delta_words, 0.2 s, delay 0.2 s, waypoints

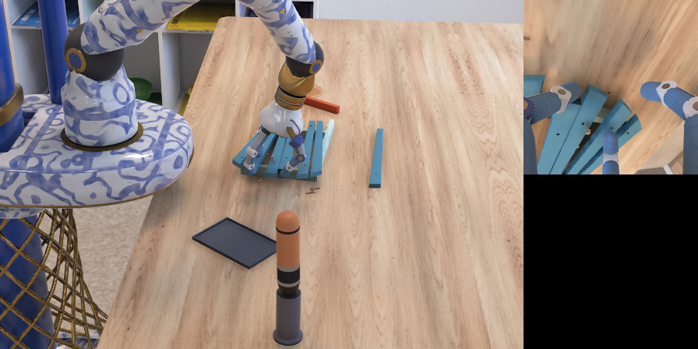R 7 853 1599, -30 95 6, -93 -31 20, 70, tips 0 -43 146, 37 22 146, -37 22 146. Base. Camera 903, 0 48 88, 100 0 0

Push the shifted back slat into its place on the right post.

R left 3 down 1 tipaway 0 close 1t500500500i500500500m500500500 B500500500
